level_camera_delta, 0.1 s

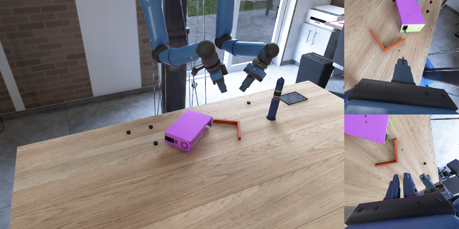R 234 576 1054, 44 88 16, 0 -18 98, 14. L 355 635 1158, -55 78 -29, -59 -12 80, 2. Base. Camera 1547, 0 56 83, 100 0 0

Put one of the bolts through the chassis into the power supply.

R521484530491472489500 L461484477485510513498 B500500500
